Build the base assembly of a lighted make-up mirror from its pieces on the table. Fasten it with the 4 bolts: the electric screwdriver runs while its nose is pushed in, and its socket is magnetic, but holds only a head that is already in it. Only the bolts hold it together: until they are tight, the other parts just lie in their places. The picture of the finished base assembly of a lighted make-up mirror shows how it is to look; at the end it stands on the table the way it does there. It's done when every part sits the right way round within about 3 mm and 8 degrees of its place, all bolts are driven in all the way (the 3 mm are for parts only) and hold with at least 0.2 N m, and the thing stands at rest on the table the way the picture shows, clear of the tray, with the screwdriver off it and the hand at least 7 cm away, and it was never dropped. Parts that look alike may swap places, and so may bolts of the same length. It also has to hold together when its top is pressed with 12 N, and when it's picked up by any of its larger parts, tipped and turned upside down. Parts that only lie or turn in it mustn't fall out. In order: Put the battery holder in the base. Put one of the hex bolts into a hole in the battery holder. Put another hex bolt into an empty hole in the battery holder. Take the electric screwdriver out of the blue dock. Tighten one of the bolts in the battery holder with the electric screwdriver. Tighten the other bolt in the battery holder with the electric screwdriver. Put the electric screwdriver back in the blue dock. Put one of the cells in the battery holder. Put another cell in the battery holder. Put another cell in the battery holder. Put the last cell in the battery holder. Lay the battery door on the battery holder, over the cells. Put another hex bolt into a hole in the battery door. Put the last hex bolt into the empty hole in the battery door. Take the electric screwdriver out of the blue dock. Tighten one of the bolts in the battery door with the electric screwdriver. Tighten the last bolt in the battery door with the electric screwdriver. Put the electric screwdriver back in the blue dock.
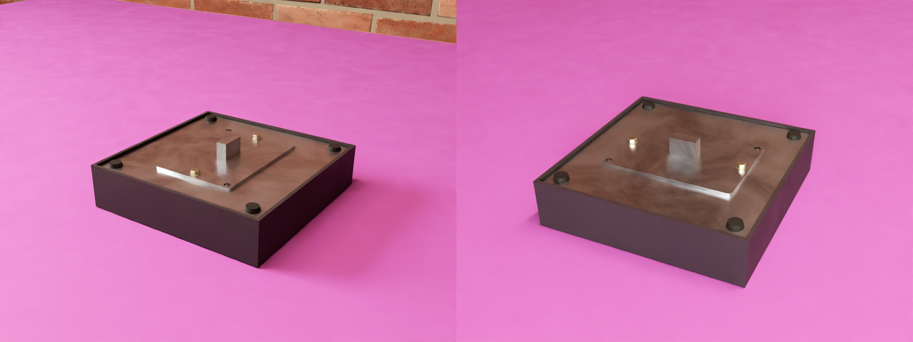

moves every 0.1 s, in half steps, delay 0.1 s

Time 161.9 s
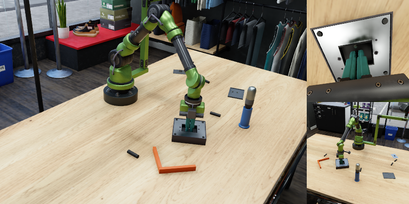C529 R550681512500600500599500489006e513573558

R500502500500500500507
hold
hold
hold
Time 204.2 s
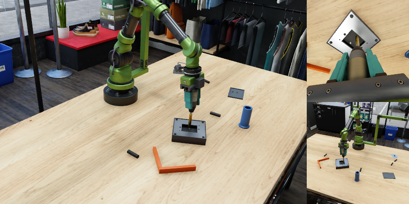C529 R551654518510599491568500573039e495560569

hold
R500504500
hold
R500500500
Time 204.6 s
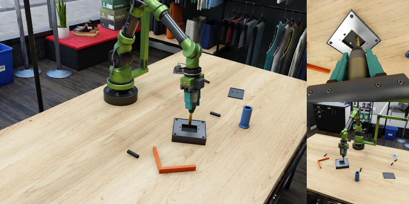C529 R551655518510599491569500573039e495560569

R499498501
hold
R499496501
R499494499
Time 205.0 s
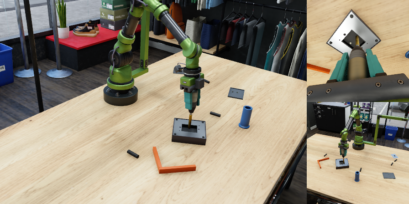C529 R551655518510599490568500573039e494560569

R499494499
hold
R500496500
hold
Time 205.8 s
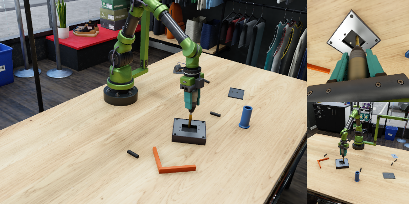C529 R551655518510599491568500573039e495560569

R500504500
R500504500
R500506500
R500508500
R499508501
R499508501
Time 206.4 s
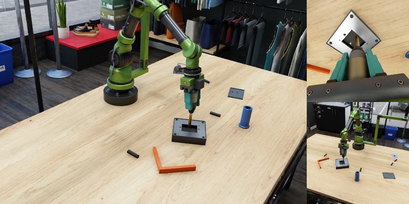C529 R551655518510599491568500573039e495560569

R499508501
R500510500
hold
hold
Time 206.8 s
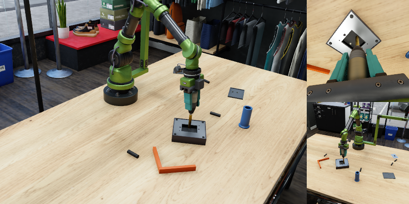C529 R551656518510599491569500573039e495560569

hold
hold
hold
hold
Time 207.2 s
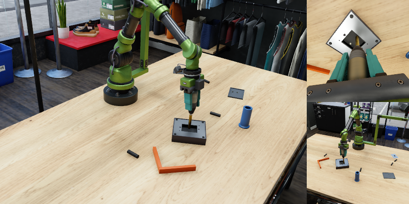C529 R551656518510599491568500573039e495560569

R500508500
hold
hold
R500508500
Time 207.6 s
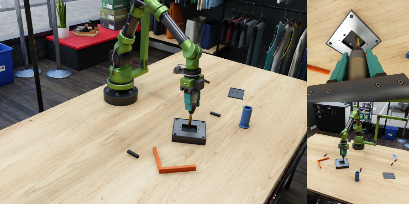C529 R551656518510599491568500573039e495560569

hold
hold
hold
R500508500
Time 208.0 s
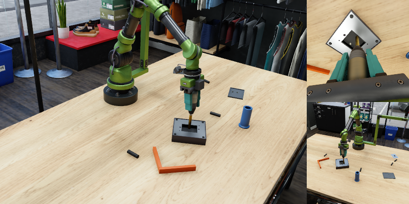C529 R551656518510599491568500573039e495560568

hold
hold
R499508501
hold
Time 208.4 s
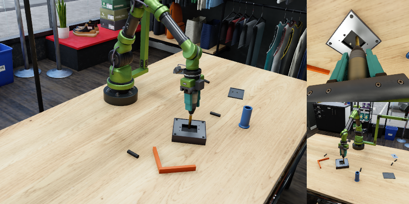C529 R551656518510599491568500573039e495560568

hold
hold
hold
R500508500
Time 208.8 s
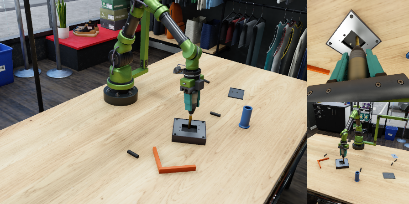C529 R551656518510599491568500573039e495560569

hold
hold
R499508501
hold
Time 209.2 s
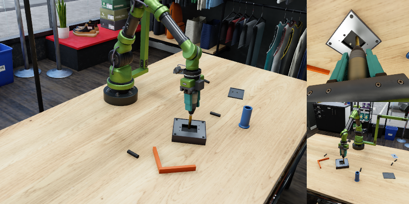C529 R551656518510599491568500573039e495560568

hold
R500508500
hold
hold
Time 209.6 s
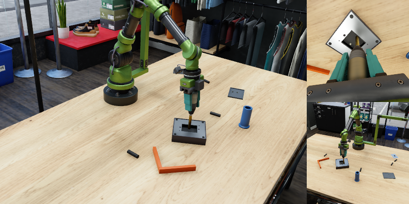C529 R551657518510599491568500573039e495560568

hold
hold
hold
hold
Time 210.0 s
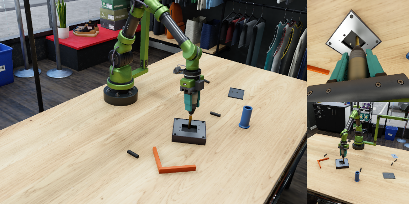C529 R551657518510599491568500574039e495560568

hold
hold
hold
hold
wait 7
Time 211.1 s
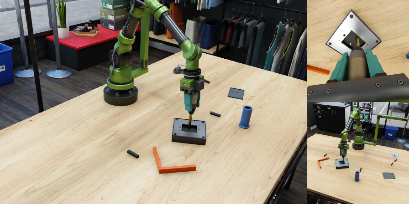C529 R551657518510599491568500573039e495560568

hold
hold
hold
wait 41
R499506501
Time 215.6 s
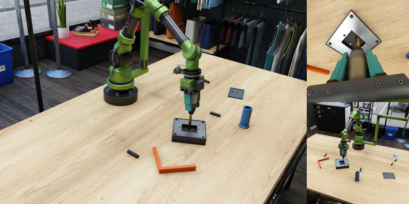C529 R551657518510599491568500573039e495560568

R497502500
R497496500
R500492500
R500486500
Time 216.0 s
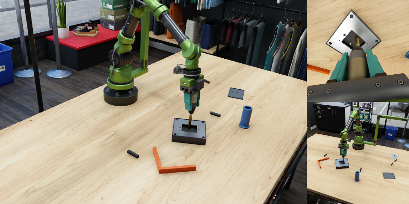C529 R551656518511599490568500573039e495560569

R500474500
R500466500
R507460502
R518454502500496500500
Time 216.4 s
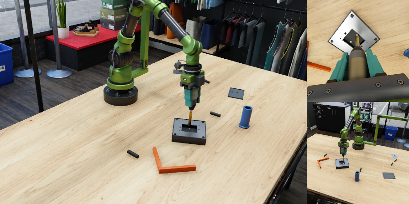C529 R551650518510599491569500573039e493559570

R541452502500492500500
R564456505500488500500
R582464510500482500500
R592474514499478499500
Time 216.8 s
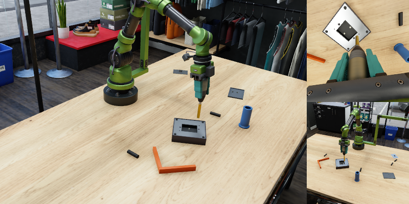C529 R564640519511599492561500579039e498561569

R596478518499478499500
R596478524500480500500
R594480528500480500500
R594482531499480499500
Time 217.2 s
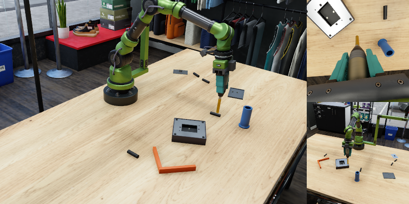C529 R584636524511599493548500588039e510568565

R594480534500480497500
R590482535500482497500
R584484532499486499500
R577490528500490500500
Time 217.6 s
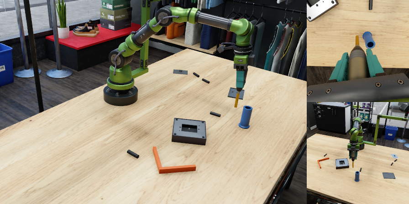C529 R603633532513599495536500593039e524580564

R565498521
R548510515
R530522507
R516532502
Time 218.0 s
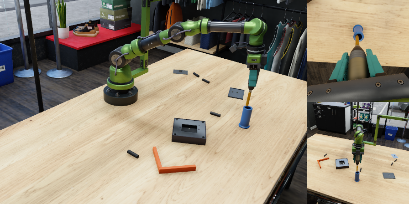C529 R614635535512599495534500594039e535594564

R507542502
R501552501
R499556501
R499556501
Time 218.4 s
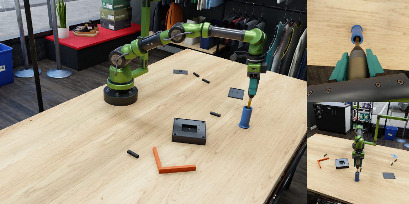C529 R615647536513599495534500594039e534592564

R500550500
R500542500
R500530500
R500520500
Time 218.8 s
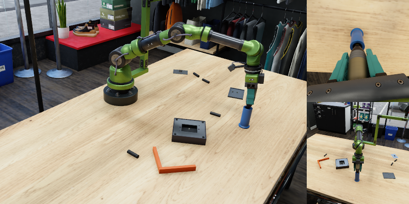C529 R615656536513599495535500594039e534592564

R500514500
R500510500
hold
R503504500
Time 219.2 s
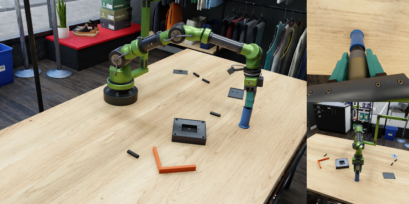C529 R614658536512599495535500594039e534593563

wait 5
R503504500500500497517
hold
hold
hold
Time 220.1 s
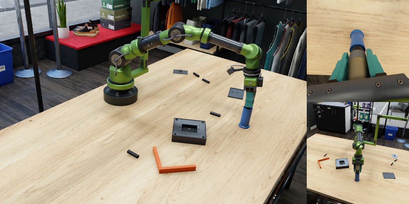C529 R615659536513599495535500594043e534592563

hold
hold
hold
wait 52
R497498500
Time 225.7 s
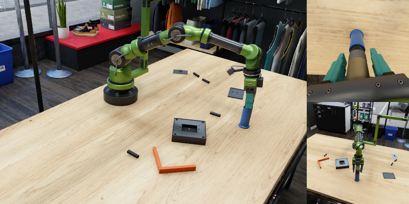C529 R615659536513599495535500594056e534592563

R491492503
R483486505
R470482512
R453476518
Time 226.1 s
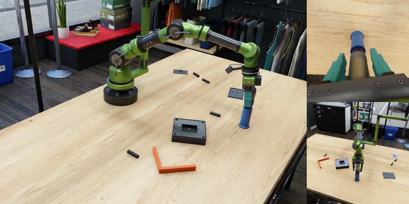C529 R611656537514599495535500594056e530587564

R442472523500502500516
R437474525499506501500
R443484525500516500500
R457500525499530499500
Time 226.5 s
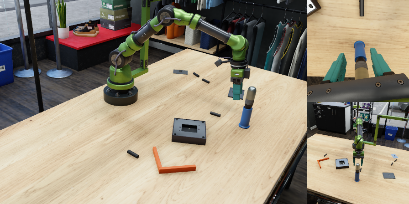C529 R599651542514599494540500592064e519574569

R473514524499544499500
R486526522499552499500
R490532518497558497500
R491536520497560497500
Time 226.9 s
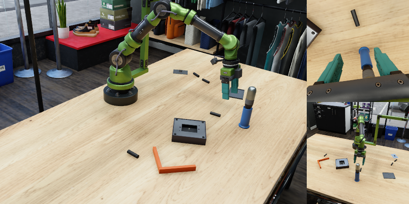C529 R594656547512598488571500571072e518571575

R493538521497560497500
R494538520496560499500
R494536520496560499500
R493536521496560499500
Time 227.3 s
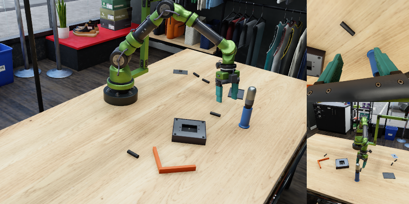C529 R593664551507598481594500533072e522573581

R491538520496560499500
R491538520497560500500
R491538520497560500500
R491536520496560501500
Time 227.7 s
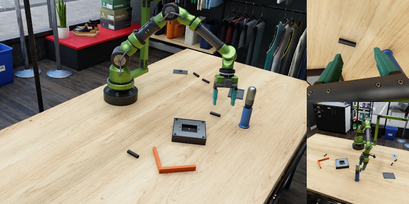C529 R591672555497597477599500489072e528578587

R493532518496556501500
R496528516497548500500
R497522511497536500500
R496514507497524500500
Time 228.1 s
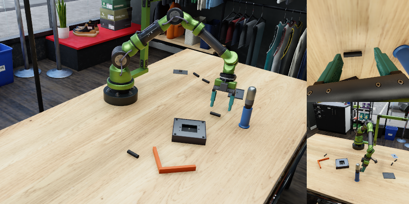C529 R590678559489597477589500455072e532583592

R497506503500512500500
R499502501500504500500
hold
hold
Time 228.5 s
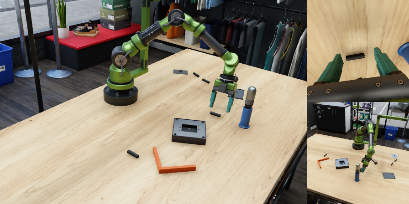C529 R589679559487597477587500450072e533584592

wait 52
R497500497499500501500
R494502494494500503500
R487502490490500507500
R483504486486500508500
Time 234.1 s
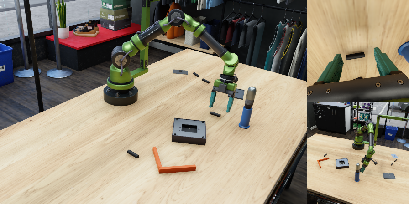C529 R589680558486596475587500450072e533585593

R480506483484500510500
R482506487486500508500
R487506490489500506500
R493510496
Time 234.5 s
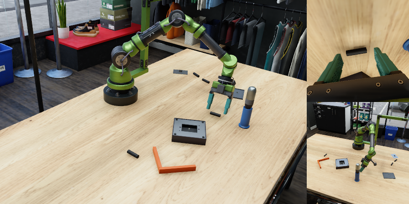C529 R585681555480591465587500450072e534586597

R497510497499500501500
R499506499
R500504500
R500502500500500500460
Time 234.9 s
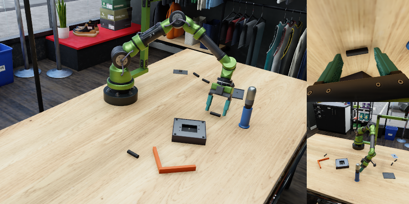C529 R584682555479591463587500450072e535587597

R500502500500500500460
R500500500500500500460
hold
R500500500500500500460
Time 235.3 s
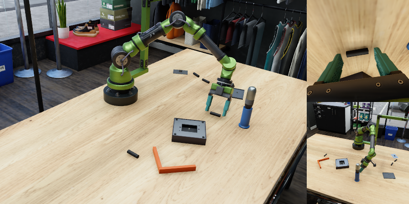C529 R584683555479591463587500450062e535587597

R500500500500500500460
R500500500500500500490
R500500500500500500490
R500498500500500500490
R500494500
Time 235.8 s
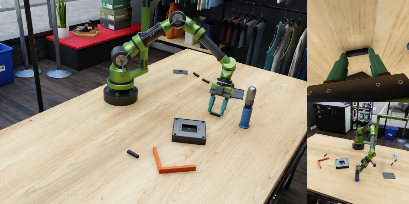C529 R584682555479591463587500450047e535587597

R500488500
R500476500
R500466500
R500468500
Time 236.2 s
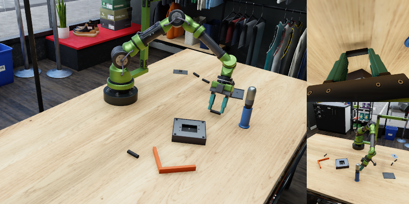C529 R584678555479591463587500450047e533585597

R499480501
R499492501
R500498500
hold
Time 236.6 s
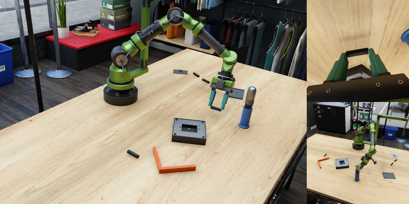C529 R584675555479591463587500450047e532584597

hold
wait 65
R499498499
R497492494501504499500
R493484484503510497500
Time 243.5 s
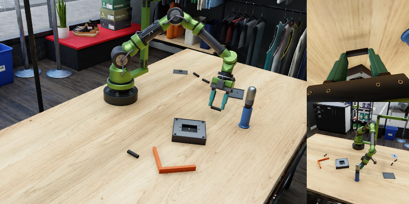C529 R584674554479591464586500449047e532583597

R486470469506522494500
R478462454507532490500
R470460440510542487500
R460466430510548485500
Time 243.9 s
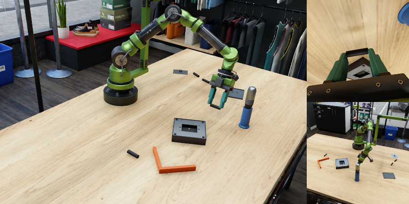C529 R579667545478594474573498431047e529579590

R454476427510554482500
R451486430509556480500
R449496430506556480500
R446502430502556479500
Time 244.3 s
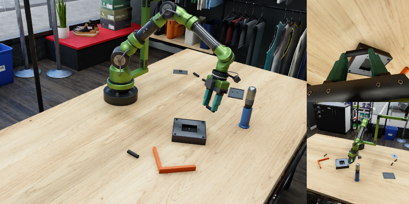C529 R569664530484598488538495408047e523574581

R443506436500554477500
R444510440500552480500
R451518450499546484500
R462524461497536489500
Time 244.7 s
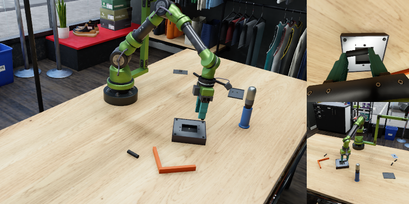C529 R557666517495600492500492400047e519571575

R476526476497522491500
R487522487499510496500
R496516496
R500510500
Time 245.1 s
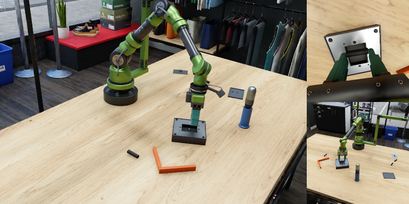C529 R554671513498600491489491401047e519572573

R501504501499500499500
hold
R500500500500500500500
hold
